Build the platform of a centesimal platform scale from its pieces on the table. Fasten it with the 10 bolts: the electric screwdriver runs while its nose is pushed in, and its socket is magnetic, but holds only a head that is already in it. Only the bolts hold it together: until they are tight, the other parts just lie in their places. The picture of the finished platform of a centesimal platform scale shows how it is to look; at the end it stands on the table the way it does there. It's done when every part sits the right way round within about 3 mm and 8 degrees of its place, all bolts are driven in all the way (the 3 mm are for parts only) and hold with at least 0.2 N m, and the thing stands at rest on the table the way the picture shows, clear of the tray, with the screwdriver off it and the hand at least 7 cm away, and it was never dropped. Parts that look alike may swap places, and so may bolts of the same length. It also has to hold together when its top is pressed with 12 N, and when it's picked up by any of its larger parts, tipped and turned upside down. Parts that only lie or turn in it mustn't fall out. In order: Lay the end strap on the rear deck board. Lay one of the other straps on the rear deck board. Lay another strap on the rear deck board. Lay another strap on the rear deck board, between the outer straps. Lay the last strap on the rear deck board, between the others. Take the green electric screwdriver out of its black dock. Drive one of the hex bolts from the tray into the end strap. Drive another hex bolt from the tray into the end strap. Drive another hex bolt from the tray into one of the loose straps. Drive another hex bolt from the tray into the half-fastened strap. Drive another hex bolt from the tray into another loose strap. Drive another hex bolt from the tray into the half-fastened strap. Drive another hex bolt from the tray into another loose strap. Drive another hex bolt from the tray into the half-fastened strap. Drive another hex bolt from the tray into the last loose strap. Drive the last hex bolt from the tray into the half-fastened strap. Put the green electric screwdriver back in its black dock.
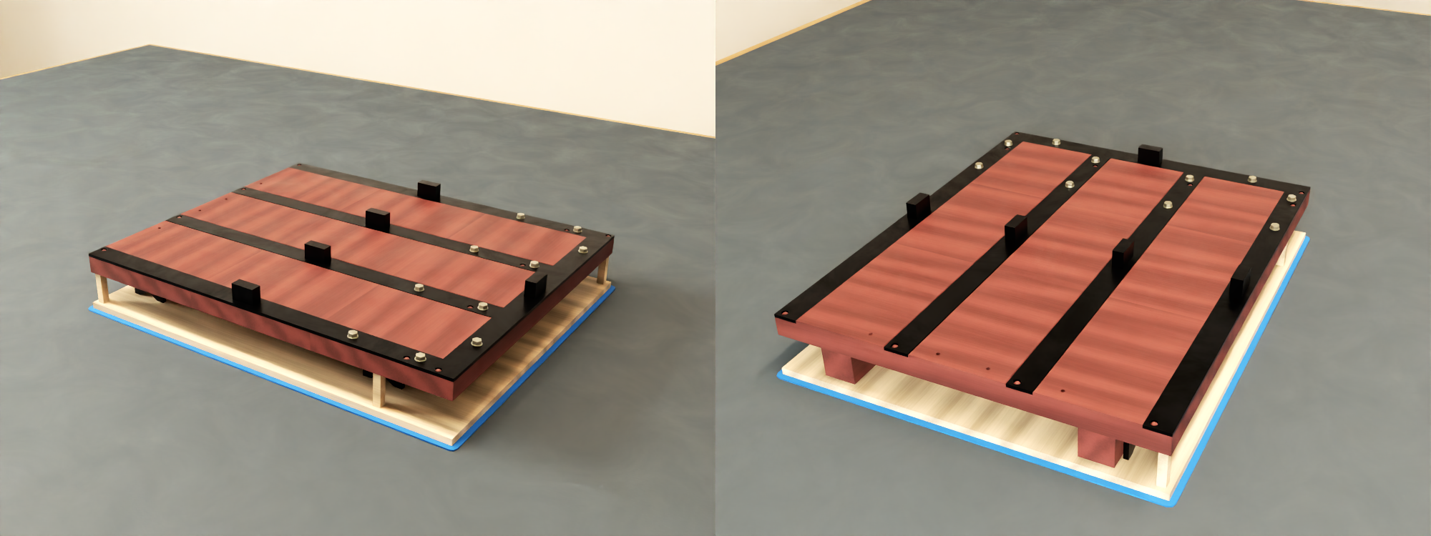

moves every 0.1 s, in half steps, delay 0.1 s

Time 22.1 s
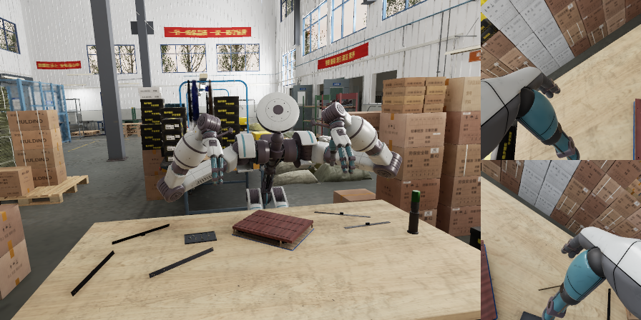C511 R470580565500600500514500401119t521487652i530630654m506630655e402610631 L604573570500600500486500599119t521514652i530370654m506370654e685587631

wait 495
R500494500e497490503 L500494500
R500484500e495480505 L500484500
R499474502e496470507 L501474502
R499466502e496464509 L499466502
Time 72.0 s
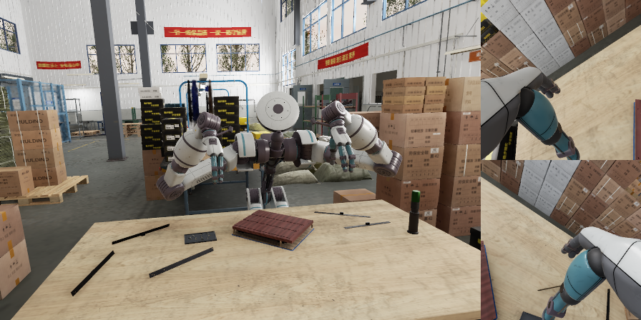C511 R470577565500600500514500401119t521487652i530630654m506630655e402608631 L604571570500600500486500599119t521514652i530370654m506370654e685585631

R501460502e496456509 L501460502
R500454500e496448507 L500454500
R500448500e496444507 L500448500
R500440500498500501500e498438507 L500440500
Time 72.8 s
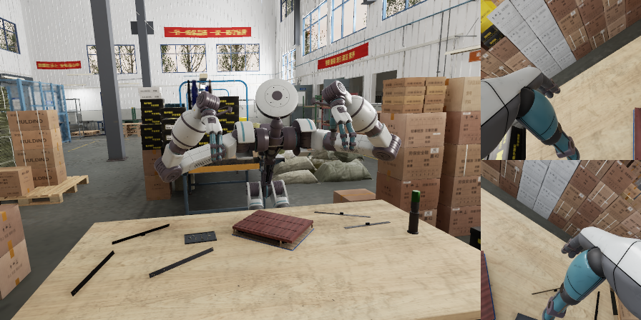C511 R470554565500600499514499401119t521487652i530630654m506630655e400584633 L604547570500600499486501599119t521514652i530370654m506370654e684565632

R501418502e507418519 L498418501e487424514
R499416502e509414525 L498416501498500499500e486424518
R501416502498500501500e512412530 L499416502e486422524
R501418502e513414536 L501418502e483424531
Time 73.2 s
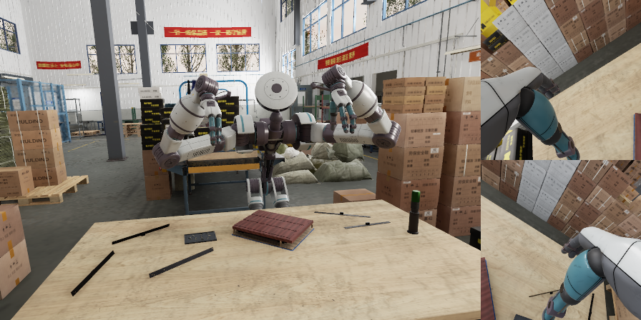C511 R470536565500600499514499401119t521487652i530630654m506630655e399566634 L603529570501600498486502599119t521514652i530370654m506370654e683548633

R501420502e519416541 L501420504e481424538
R501424502e522420546 L501424502e479428545
R498430501e526426551 L501430502e474434552
R500438500e531436554 L501438502e470442558
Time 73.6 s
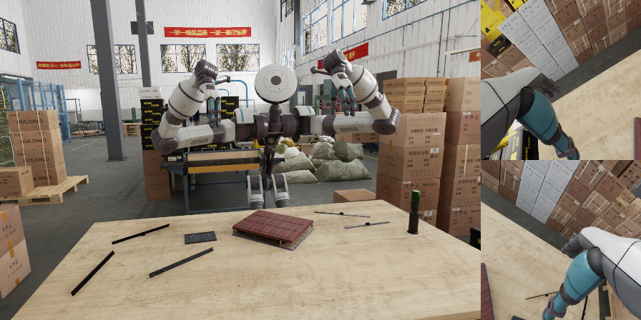C511 R470520566500600498514498401119t521487652i530630654m506630655e397547636 L603513571501600498486502599119t521514652i530370654m506370654e682531635

R500446500e536444557 L500448500e465452563
R502456499e540454558 L499456498e458462567
R501466498e546466556 L499468498e452476568
R501478496e550478555 L499480496e447488568
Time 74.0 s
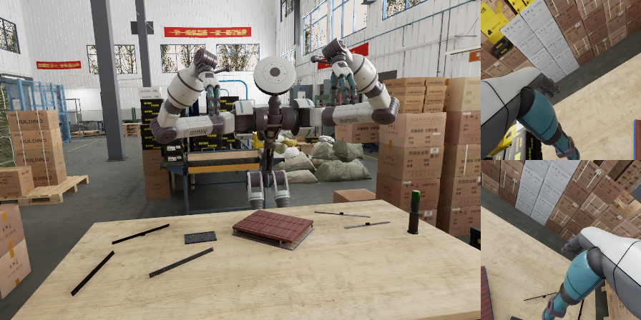C511 R470509566500600498514498401119t521487652i530630654m506630655e396533639 L604502571500600498486502599119t521514652i530370654m506370654e682518639

R501490496502500499500e551488553 L498490494502500499500e445500566
R501500496502500501500e550496549 L500498494e444510562
R500508494502500501500e548502543 L500508494502500499500e447518557
R501508496502500501500e543504536 L499510496e454514553
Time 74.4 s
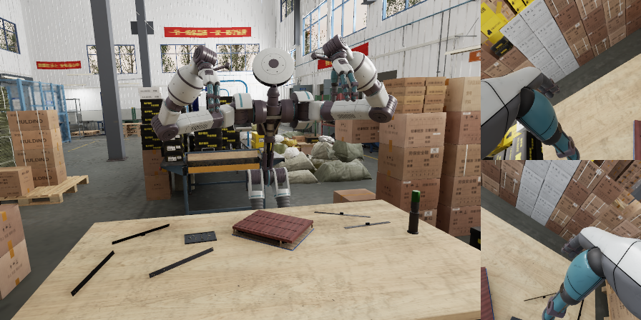C511 R470507565501600499514499401119t521487652i530630654m506630655e398530642 L604500570500600499486501599119t521514652i530370654m506370654e680515641

Re535500532 L499506498502500499500e463506547
Re527496526 Le471502539
Re519498518 Le478502528
hold
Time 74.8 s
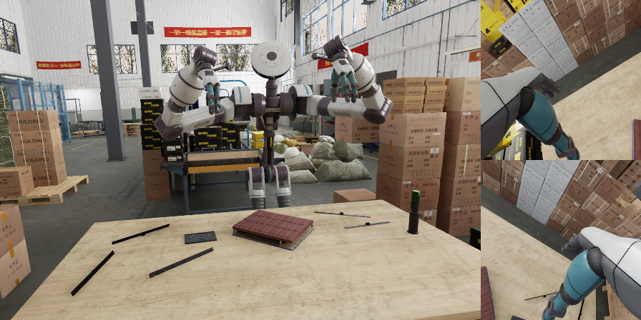C511 R470508565501600500514500401119t521487652i530630654m506630655e402530645 L604501570500600500486500599119t521514652i530370654m506370654e676517646

hold
B500496503
B499491506
B498486510
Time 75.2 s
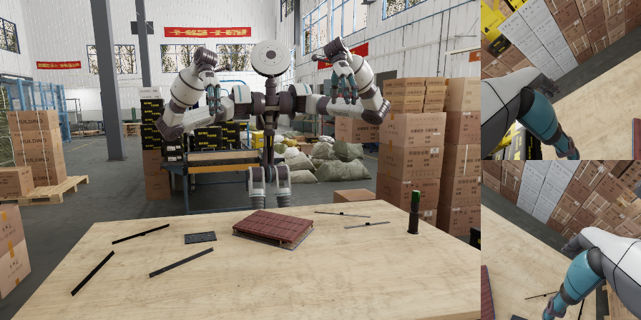C511 R471509564500600500515500401119t521487652i530630654m506630655e403531646 L604502570500600500486500599119t521514652i530370654m506370654e674518648

B497481512
B497476515
B496472518
B496469521
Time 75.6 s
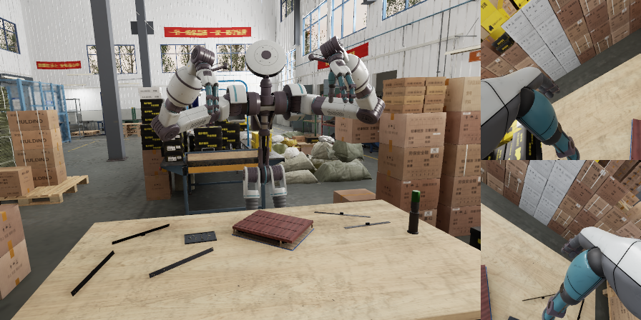C511 R468508562500600500519500402119t521487652i530630654m506630655e398530641 L601501573500600500482500598119t521514652i530370654m506370654e669518652

B496466523
R500496500 B496464524
B495463524
B495462525
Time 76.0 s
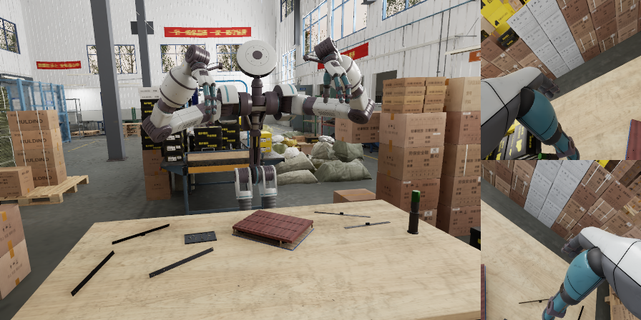C511 R465508556500600500525500403119t521487652i530630654m506630655e391530631 L597501576500600500475500597119t521514652i530370654m506370654e660518660

B495462525
B496463525
B496465523
B496467522
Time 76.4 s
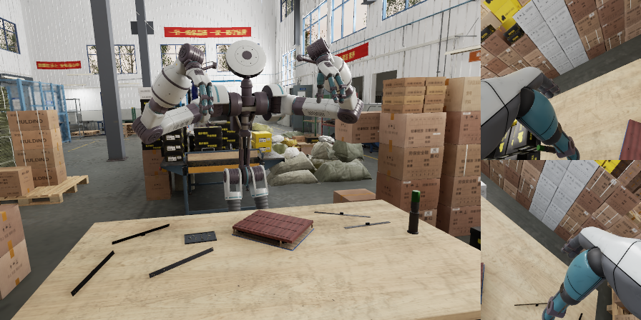C511 R462508550500600500532500405119t521487652i530630654m506630655e382530620 L592501580500600500468501595119t521514652i530370654m506370654e649518668

B496470520
B497474517
B497479514
B498483511
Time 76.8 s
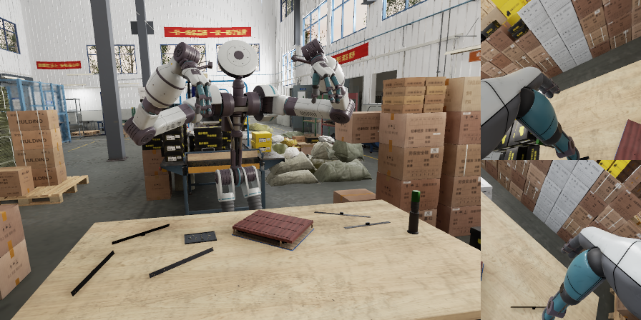C511 R460508546500600500537500407119t521487652i530630654m506630655e376530610 L588501582500600500463501593119t521514652i530370654m506370654e639518674

B498488508
B499493505
hold
hold
